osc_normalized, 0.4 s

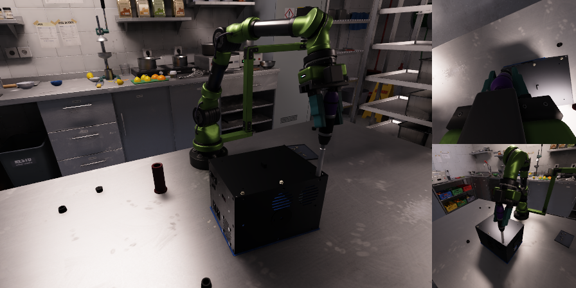R 515 86 329, 40 -6 -91, -17 -98 -1, 35. Camera 886 -369 524, -83 38 -42, 43 90 -3

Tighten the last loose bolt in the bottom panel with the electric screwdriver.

[-0.045, -0.200, 0.122, 0.008, 0.006, 0.112, 0.47]
